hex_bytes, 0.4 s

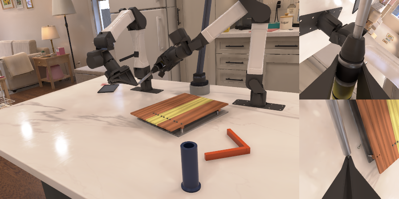R -92 297 1112, 52 77 -36, 37 -59 -72, 2. L 14 252 1210, -53 38 76, -52 -85 7, 31. Camera 411, -3 32 95, 100 10 0

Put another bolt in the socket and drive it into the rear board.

81E81B7FC9F08197C0FFF7FA7F57FAA0980680EA5A
